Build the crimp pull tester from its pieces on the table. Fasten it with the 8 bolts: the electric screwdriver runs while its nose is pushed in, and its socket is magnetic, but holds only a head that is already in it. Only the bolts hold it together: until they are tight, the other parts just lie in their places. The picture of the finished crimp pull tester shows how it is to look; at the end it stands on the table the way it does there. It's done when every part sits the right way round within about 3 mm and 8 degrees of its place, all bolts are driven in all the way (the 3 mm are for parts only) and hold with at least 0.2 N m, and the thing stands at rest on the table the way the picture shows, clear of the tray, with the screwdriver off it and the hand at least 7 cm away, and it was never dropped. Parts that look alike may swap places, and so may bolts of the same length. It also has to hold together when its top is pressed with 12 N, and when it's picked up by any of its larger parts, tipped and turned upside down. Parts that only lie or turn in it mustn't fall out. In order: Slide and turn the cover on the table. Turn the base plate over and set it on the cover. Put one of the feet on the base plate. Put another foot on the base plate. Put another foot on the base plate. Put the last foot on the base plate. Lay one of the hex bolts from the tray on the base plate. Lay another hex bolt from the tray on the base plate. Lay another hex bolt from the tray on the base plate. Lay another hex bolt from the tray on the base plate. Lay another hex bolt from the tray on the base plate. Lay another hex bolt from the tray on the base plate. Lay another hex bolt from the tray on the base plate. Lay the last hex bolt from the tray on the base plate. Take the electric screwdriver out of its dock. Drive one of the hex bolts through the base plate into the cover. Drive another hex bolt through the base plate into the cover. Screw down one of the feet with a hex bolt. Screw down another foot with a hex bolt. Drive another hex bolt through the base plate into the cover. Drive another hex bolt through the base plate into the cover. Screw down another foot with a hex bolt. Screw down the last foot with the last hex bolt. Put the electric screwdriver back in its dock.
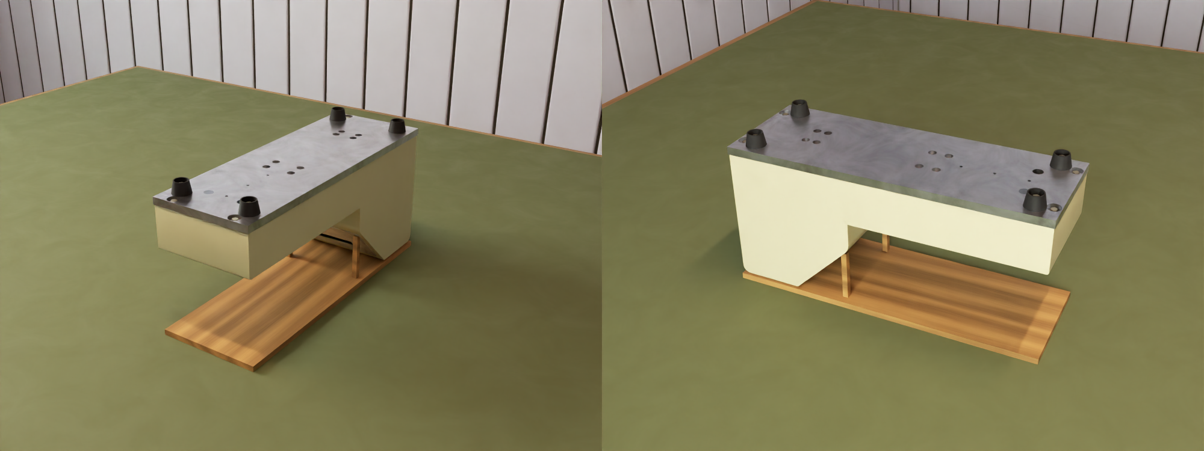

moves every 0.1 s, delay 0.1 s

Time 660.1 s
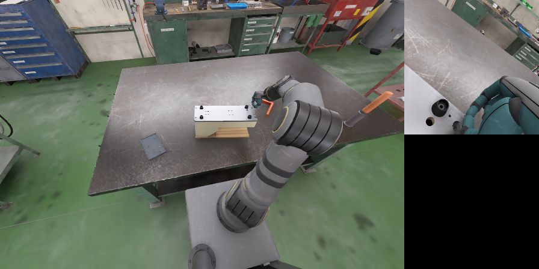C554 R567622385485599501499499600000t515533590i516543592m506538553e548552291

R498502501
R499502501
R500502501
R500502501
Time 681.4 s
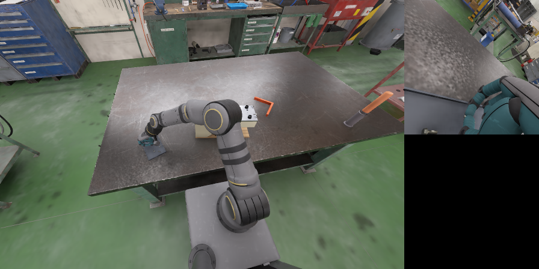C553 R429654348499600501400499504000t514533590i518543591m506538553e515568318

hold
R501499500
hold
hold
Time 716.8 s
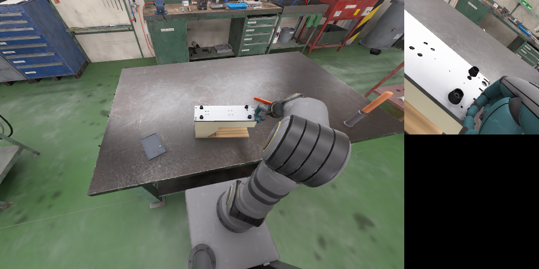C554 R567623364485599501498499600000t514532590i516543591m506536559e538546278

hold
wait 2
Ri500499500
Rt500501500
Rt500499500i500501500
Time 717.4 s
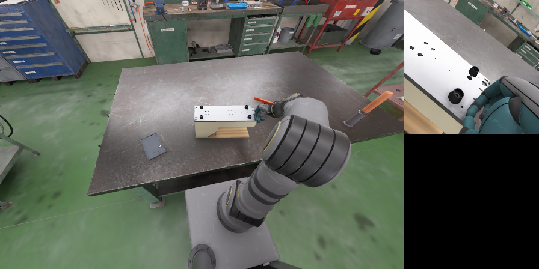C554 R567623364485599501498499600000t514532590i516544591m506536559e538546278

hold
Rt500497500i500502500
hold
hold
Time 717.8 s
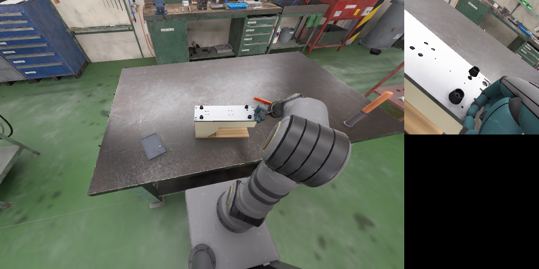C554 R566624362485599501499499600000t514531590i516545591m506536559e537547276

R500498500i499502500
R500495500t500497501i499503500
R500491500t500497501i499504500
R500489500t500499500i499504500m500500502
R500491500
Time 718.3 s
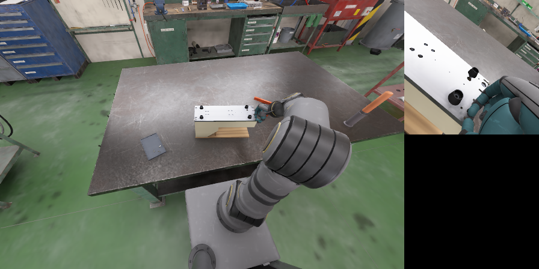C554 R566622362485599501499499600002t514528590i515548591m506536559e537547275

Ri500501501
Rm499500502
hold
hold
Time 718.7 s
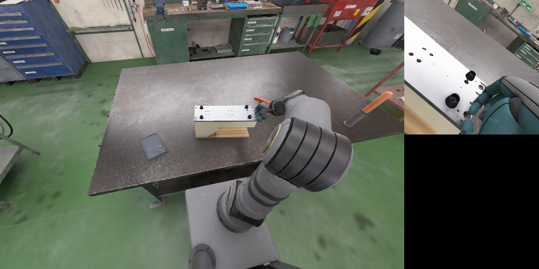C554 R566621362485599501499499600002t514528590i515550592m505536562e537547275

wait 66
R497497505501500500500
R489492513503500500500
R478486524505500499500
R467480533506499499500
R459477539508499499500
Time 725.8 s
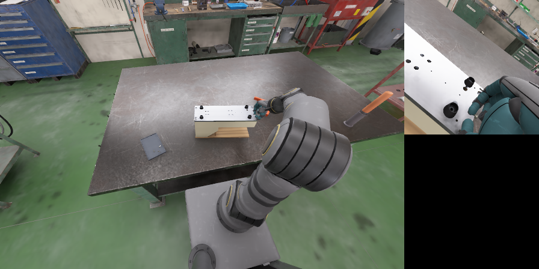C554 R563619365485599504499496600002t514528590i515550592m505536562e536547275

R455478541509499500500
R451482540509500501500
R448484538509501501500
R444487535508501501500
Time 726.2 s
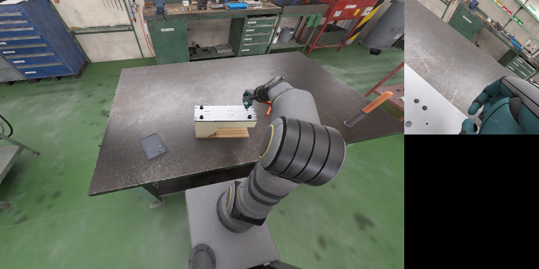C554 R548611379486598513498487599002t514528590i515550592m505536562e535547277

R442488532508502502500
R440492528507502503500
R438495523507502503500
R441497518506503503500
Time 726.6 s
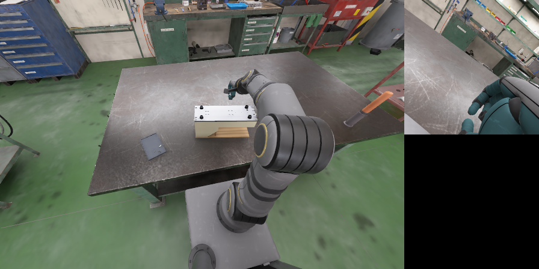C554 R531608389485597520500480598002t514528590i515550592m505536562e534548280

R449500512
R458501508503502503500
R464503505502502502500
R467503503502502502500
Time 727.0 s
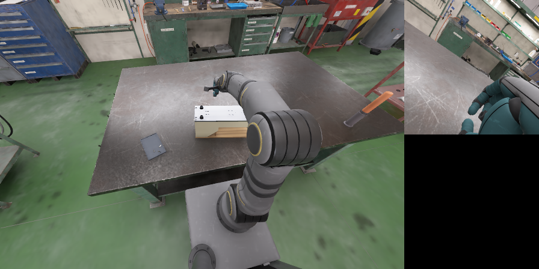C553 R512606397482595526502474597002t514528590i515550592m505536562e532546286

R467504500501503502500
R467505498501503502500
R467506497500503502500
R467507496500503502500
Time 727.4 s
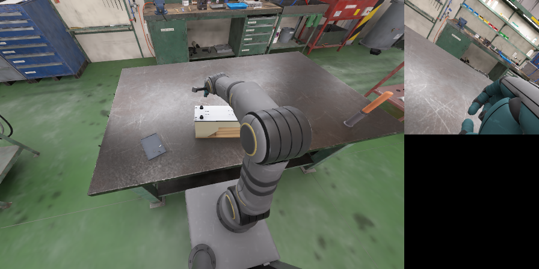C554 R502609394482594528507473596002t514528590i515550592m505536562e528549284

R469508495
R469509493499503501500
R470509492499503501500
R466511488498504501500
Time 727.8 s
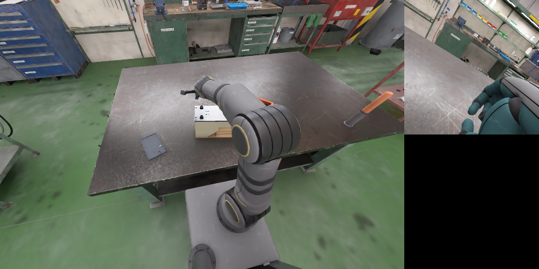C553 R491610394481594527509474596002t514528590i515550592m505536562e526548288

R460516481498504501500
R454522474496505501500
R452527470495505500500
R453529467494506500500
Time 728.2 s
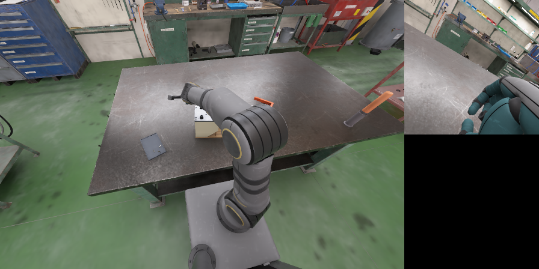C553 R478616388482595525513477596002t514528590i515550592m505536562e521548288

R456532463494506499500
R459533458494505498500
R463535454493505497500
R467535451492504496500i500501500
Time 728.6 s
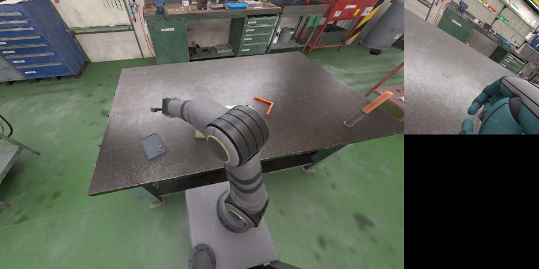C553 R465625377484596521519482597002t514528590i515550592m505536562e516550288

R471536449492504495500
R475537448492504494500t501499501
R479536448492504493500
R483536449491503493500i499501500
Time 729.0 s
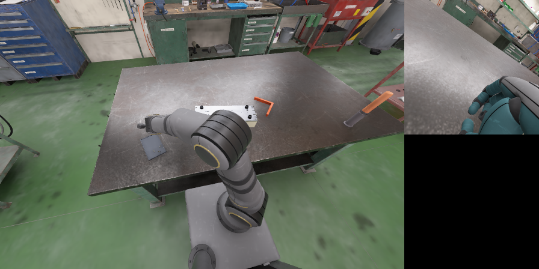C553 R455637360490599514523489597003t514528590i515551592m505536562e509552287

R486537450491502493500t500499500e478510494
R489534455492502494500
R492527464494502495500
R495518475496501496500
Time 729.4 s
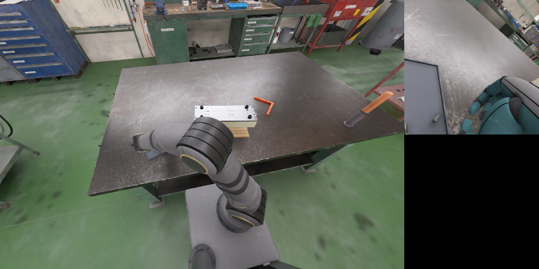C553 R450650342499600504525496597004t515527591i515552592m505536562e501556285

hold
R500504495
hold
hold
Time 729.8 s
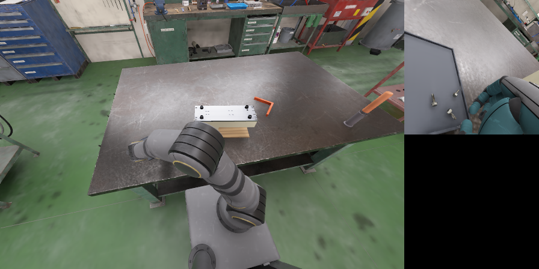C553 R449653337502600502526498597005t515527591i515552592m505536562e499557285

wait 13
R499500500499500500500
R495503501497500501500
R492505502496500501500
R492508502496500502500
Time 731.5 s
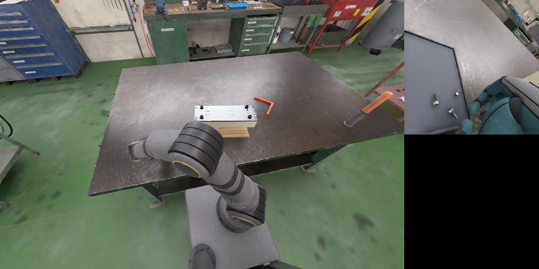C553 R449654337502600501526499597005t515527591i515552592m505536562e499557285

R495508502497500501500
R498506501498500501500
hold
hold
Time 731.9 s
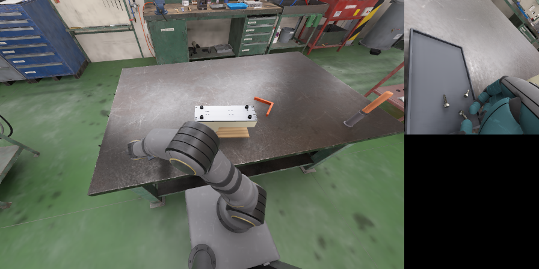C553 R446656337501600497526503597005t515527591i515552592m505536562e497559287

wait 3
R501500501
hold
R502501502
R501502501
R501503501
